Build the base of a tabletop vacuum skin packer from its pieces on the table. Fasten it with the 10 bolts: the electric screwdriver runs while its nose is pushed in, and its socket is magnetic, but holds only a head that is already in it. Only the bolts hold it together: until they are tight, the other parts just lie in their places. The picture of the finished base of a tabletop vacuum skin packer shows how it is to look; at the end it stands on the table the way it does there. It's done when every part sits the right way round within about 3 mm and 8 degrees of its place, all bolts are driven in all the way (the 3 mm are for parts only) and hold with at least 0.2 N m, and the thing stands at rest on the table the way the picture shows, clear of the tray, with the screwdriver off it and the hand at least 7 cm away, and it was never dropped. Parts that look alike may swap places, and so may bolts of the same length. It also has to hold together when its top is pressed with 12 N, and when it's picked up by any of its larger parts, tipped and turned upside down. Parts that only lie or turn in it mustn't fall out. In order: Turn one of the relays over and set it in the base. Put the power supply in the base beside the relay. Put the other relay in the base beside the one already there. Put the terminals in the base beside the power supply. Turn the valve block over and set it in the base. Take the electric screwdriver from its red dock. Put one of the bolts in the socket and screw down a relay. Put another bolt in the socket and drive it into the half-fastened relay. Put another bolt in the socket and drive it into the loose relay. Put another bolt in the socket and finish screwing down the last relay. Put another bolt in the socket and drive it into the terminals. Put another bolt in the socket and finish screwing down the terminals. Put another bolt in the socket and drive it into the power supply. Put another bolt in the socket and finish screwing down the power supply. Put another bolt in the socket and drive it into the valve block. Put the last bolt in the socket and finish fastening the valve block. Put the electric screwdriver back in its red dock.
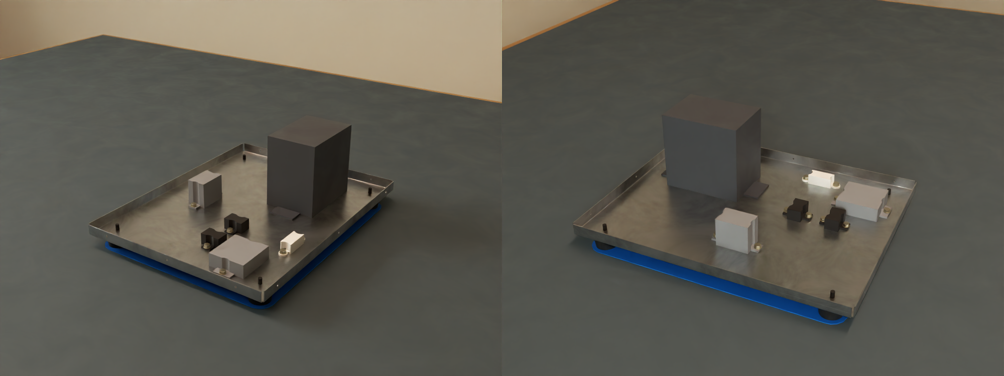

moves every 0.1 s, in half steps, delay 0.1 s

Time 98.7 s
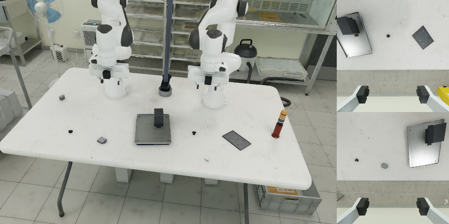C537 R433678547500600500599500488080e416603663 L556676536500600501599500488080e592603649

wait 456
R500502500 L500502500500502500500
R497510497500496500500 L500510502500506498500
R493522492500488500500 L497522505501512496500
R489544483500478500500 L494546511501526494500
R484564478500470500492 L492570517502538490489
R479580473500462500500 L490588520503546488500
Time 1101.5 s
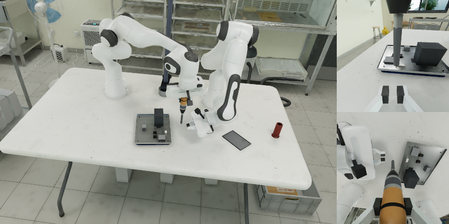C537 R525702546495598517402498478035e433625610 L541746544405528485484500599013e597619592

R399514511 L588510451511498459497
R394516510 L594512453512498455506
R393516512 L597514459512496453490
R394516510500500500500 L603516469512496453500
R396518508 L608514474512496453508
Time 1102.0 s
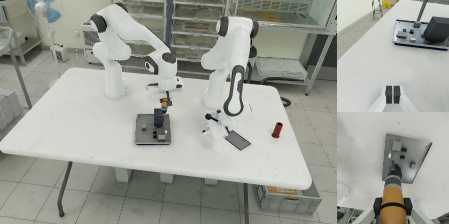C537 R501706549495598517402499478035e423615620 L563749534420558488482495598000e597616597

R402520508 L610514485510494453500
R412522508 L608512492510494455500
R436526505 L610512503510494455500
R462528504 L614512512508494453500
R483524503 L610514523508494453500
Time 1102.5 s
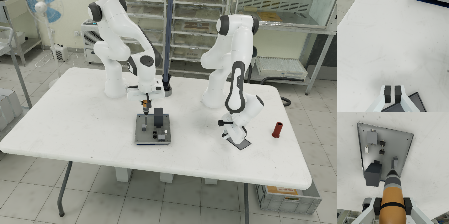C537 R476714551496598517402499478035e419609632 L595753531454588493474494596006e597614600

R494514499 L605514535508494453500
L598516541508494455500
L587518541507494457500
L566522535508496465500
L544526524505498477500
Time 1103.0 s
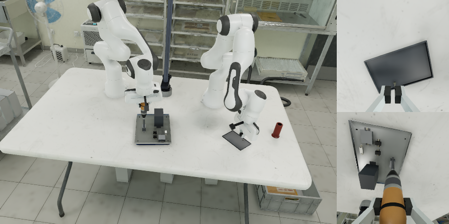C537 R474716551495598517402499478035e419609631 L622757541492600499467499594006e596614599

R500500500 L522522513503500486500
L507516508501500494500
L502508502
hold
hold
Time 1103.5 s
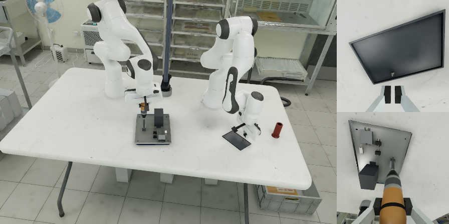C537 R474717551495598517402499478035e419609631 L626761543500600500467500594006e596616596

hold
hold
hold
hold
hold
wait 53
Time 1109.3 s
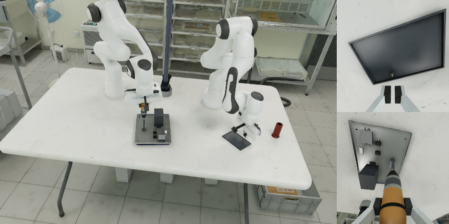C537 R474717551495598517402499478035e419609631 L626761543500600500467500594006e596616596

hold
hold
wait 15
R500500498
R499504496
R499508496
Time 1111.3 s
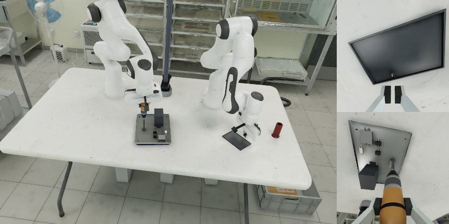C537 R474717551495598517402499478035e419609630 L626761543500600500467500594006e596616596

R500508498
R500508500
R500508500
R500510500
R502510502
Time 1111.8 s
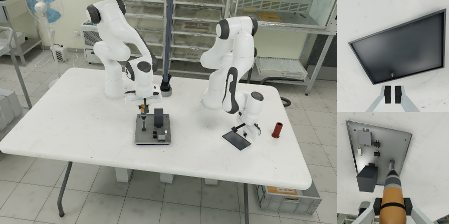C537 R474720551495598517402499478035e418610628 L626761543500600500467500594006e596616596

R500508502
R500504500
R500502500
R502502500
R500502500
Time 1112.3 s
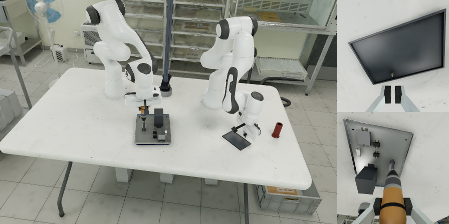C537 R474722551495598517402499478035e418611627 L626761543500600500467500594006e596616596

R500502500
R500502500
R500502500
R500502500
hold
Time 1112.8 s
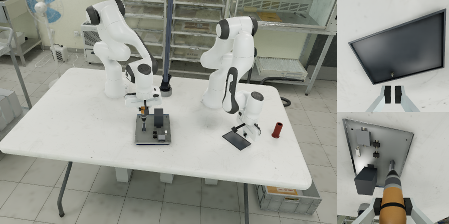C537 R474723551495598517402499478035e418611627 L626761543500600500467500594006e596616596

hold
hold
hold
Re507498506
hold
hold
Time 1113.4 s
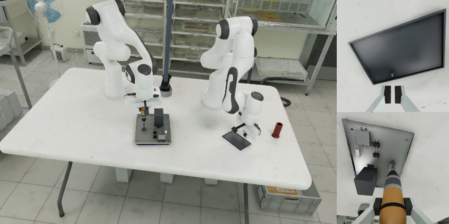C537 R474723551495598517402499478035e419611627 L626761543500600500467500594006e596616596

hold
hold
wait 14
R500500500
R500504500
R500506500
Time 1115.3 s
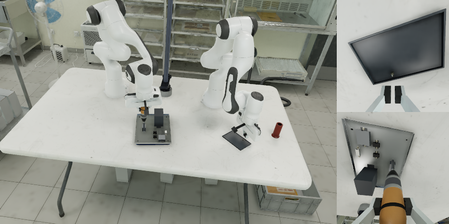C537 R474724551495598517402499478035e419611627 L626761543500600500467500594006e596616596

R500508500
R500510500
hold
hold
R500506502
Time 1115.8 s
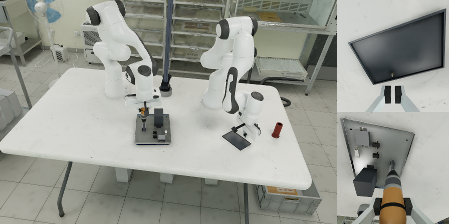C537 R474724551495598517402499478035e418611626 L626761543500600500467500594006e596616596

hold
hold
R500508502
hold
hold
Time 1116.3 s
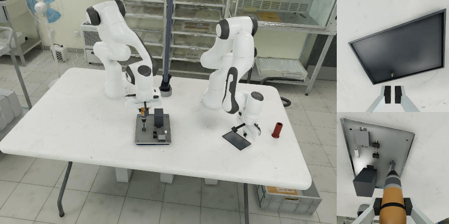C537 R474725551495598517402499478035e418611626 L626761543500600500467500594006e596616596

hold
hold
hold
R500508502
hold
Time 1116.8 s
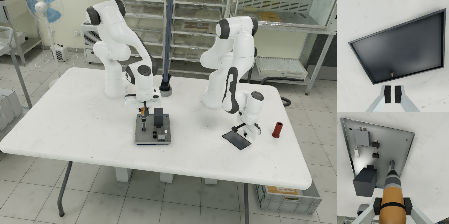C537 R474725551495598517402499478035e418611626 L626761543500600500467500594006e596616596

hold
hold
hold
R500508502
hold
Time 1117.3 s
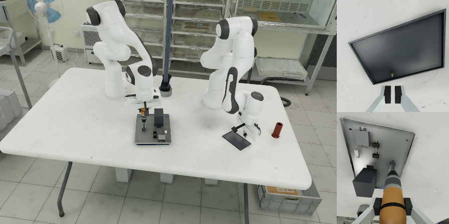C537 R474725551495598517402499478035e418612626 L626761543500600500467500594006e596616596

hold
hold
hold
hold
R500508502
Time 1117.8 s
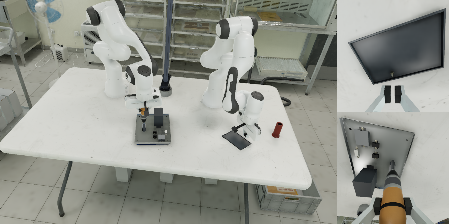C537 R474725551495598517402499478035e418612626 L626761543500600500467500594006e596616596

hold
hold
hold
hold
hold
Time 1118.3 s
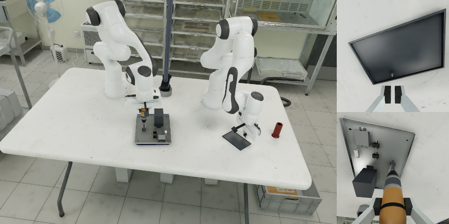C537 R474725551495598517402499478035e418612625 L626761543500600500467500594006e596616596

R500508502
hold
hold
hold
hold
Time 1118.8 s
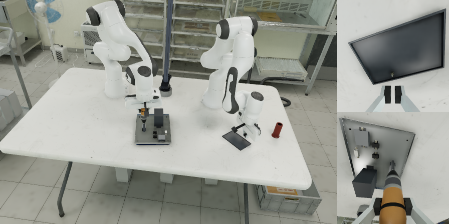C537 R474726551495598517402499478035e418612625 L626761543500600500467500594006e596616596

hold
R500508500
hold
hold
hold
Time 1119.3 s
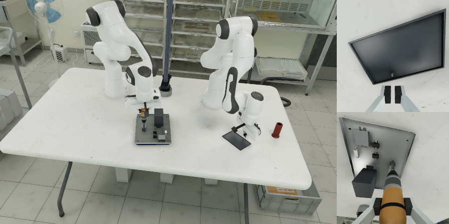C537 R474726551495598517402499478035e418612625 L626761543500600500467500594006e596616596

hold
hold
hold
hold
hold
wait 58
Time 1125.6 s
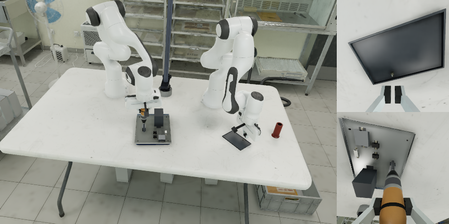C537 R474726551495598517402499478035e418612625 L626761543500600500467500594006e596616596

hold
hold
hold
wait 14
L500500500500500500494
R500504502 L500504500500498500500
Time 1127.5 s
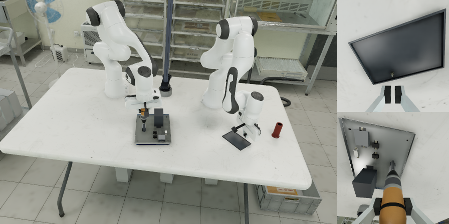C537 R474726551495598517402499478035e418612625 L626761543500600500467500594002e596616596

R500500502 L502508500500496500500
R500494502 L504516501500494500500
R500488502 L506520501500494500500
R500478500 L502520500500496500500
R500464498 L500514498500498500500
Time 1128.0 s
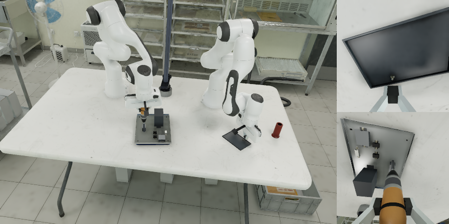C537 R474723551495599516402499478035e419611627 L627765543500600500462500593000e597618592

R501460496 L496510499
R501462496 L495504497
R500468498 L491502496
R500478500 L489502496
R500488500 L487500495
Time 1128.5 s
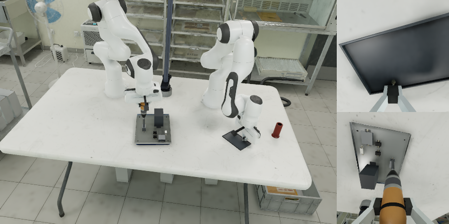C537 R474715551495598517402499478035e420609632 L625766543500600500462500593000e596619591

L489500496
L489500496
L491500496
L493500496
L496500499
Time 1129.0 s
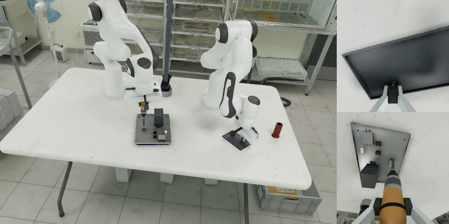C537 R474714551495598517402499478035e420609632 L622766541500600500462500593000e595620591

L498500500
hold
L502498500
L504498501500500500514
L504490501500500500510
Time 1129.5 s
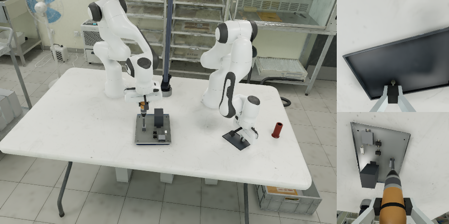C537 R474714551495598517402499478035e420609632 L622766541500600500462500593000e595619591

L502480500
L500476500
L498478500
L498488500
hold
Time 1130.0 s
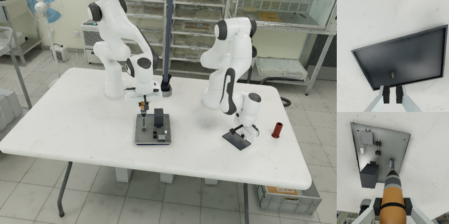C537 R474714551495598517402499478035e420609632 L622761541500600500462500593010e594617595

hold
hold
Re511498506 L500498500e484502497
hold
hold
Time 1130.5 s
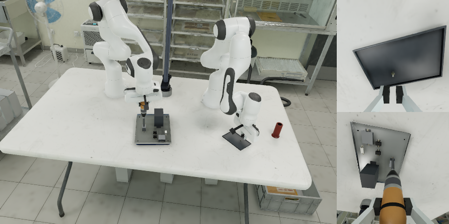C537 R474714551495598517402499478035e421609633 L622761542500600500462500593010e592616595

hold
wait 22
L500502500
L502508500500498500500
L502518502
L502522502500498500500
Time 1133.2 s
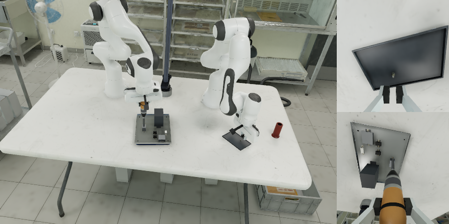C537 R474714551495598517402499478035e421609633 L623763542500600500461500592010e592618593

L500522502
L502518500
L500512500
L500508500
hold
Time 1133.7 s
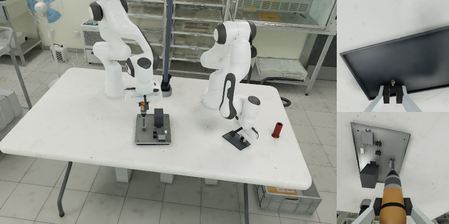C537 R474714551495598517402499478035e421609633 L623767542500600500461500592010e593620589

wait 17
L500500500500500500490
hold
hold
hold
hold
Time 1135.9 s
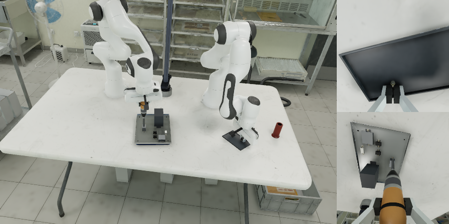C537 R474714551495598517402499478035e421609633 L623767542500600500461500592002e593620589

hold
hold
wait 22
R506496499 L500498500
R518494500 L500494500
R539488498 L493484496500500502500
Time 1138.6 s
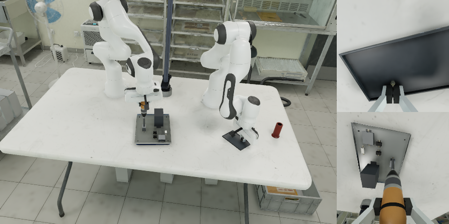C537 R476714550495598517402499478035e421609632 L623767542500600500461500592002e593620590

R565482493 L482474490498502508500
R575480494 L461472479497504516500
R568482496 L438476466494504527500
R558484496 L417480460494506536500
R556484496 L406482460493508541500
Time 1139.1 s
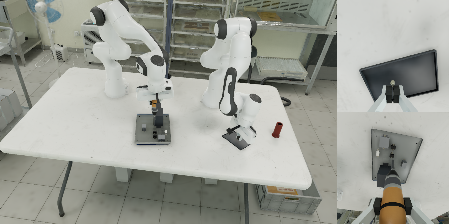C537 R493709549495598517402498478035e424612625 L610760535482598497464496593002e595616595

R556484496 L397484464490508545500
R556484496 L391484473490506545500
R556484496 L389484482491506543500
R556484496 L390484491489508543500
R556484496 L389484501488508545500
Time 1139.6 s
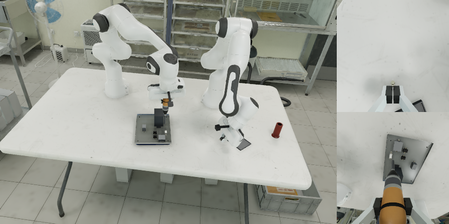C537 R508705548495598517402499478035e428617618 L581756529446584491473493596002e596616595

R554486495 L390482509488506545500
R553486493 L392480518488506545500
R551486492 L394482526488506545500
R550484494 L396484535488504547500
R552484497 L401484542486504548500
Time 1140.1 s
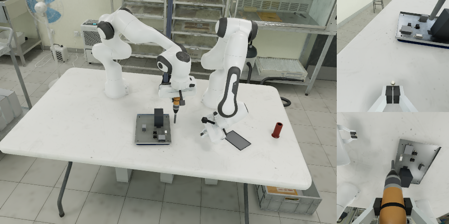C537 R522702546495598517402499478035e434623612 L552751534417554487481495598002e595618593

R546486497 L411484544486504546500
R533492499 L422484547489504543500
R523494497 L441484538491502533500
R519494498 L464490525493500521500
R513494499 L481496514497502512500
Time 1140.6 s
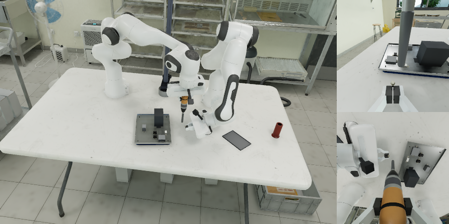C537 R531700546495598517402499478035e440628609 L533747544404524484484500599002e596621588

hold
R502498500
hold
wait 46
R500500500
R505506497
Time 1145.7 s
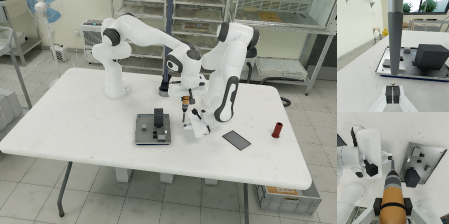C537 R532699546495598517402499478035e440628609 L533747545404522485485500599002e597622587

R509510496
R506512499
R502512500
R498508498
R498506498
